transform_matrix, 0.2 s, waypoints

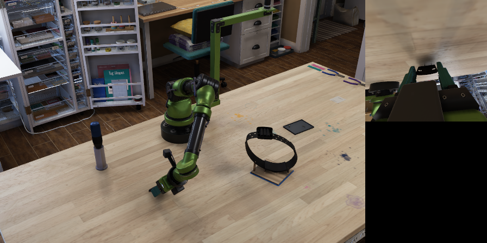R 308 -284 794, -64 -8 -77, 12 -99 1, 54. Camera 1307 -844 1757, -72 47 -52, 56 83 -3
matrix: 0.761 0.119 -0.638 0.308 0.085 -0.993 -0.085 -0.284 -0.643 0.011 -0.766 0.794; gripper: 0.054

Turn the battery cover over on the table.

matrix: 0.795 0.118 -0.594 0.311 0.092 -0.993 -0.075 -0.283 -0.599 0.005 -0.801 0.791; gripper: 0.052
